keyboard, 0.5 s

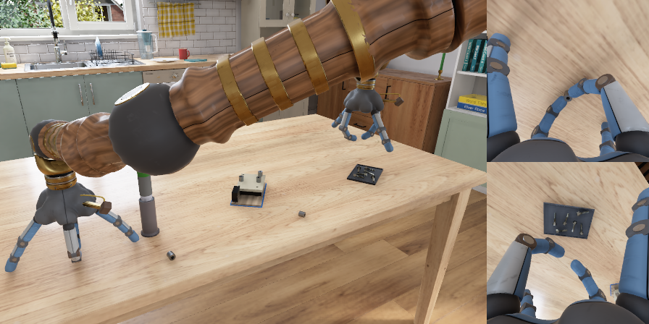R 404 395 1176, 0 100 0, -93 0 -38, 24, tips 0 -22 163, 144 0 159, 0 22 163, -144 0 160. L -389 515 689, 0 100 0, 42 0 -91, 12, tips 0 15 163, 132 0 168, 0 -16 163, -132 0 168. Base. Camera 524, 0 38 93, 100 0 0

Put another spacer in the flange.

R> x1 L> r83 w1 x12
